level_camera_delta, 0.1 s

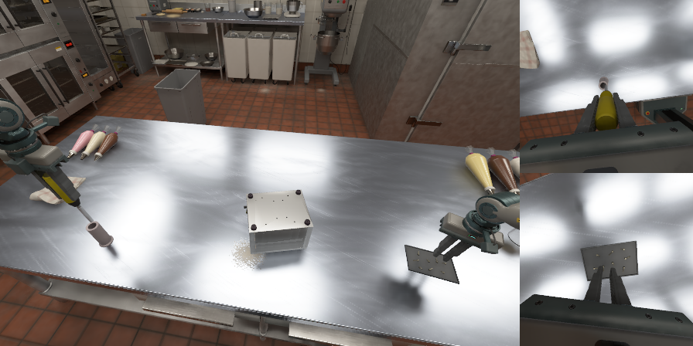R 601 704 347, 1 100 2, -83 0 56, 17. L -555 491 424, 0 100 0, 99 0 -15, 33. Camera 756, 0 69 72, 100 0 0

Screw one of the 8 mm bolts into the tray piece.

R486506509500454499500 L557478502500500500490
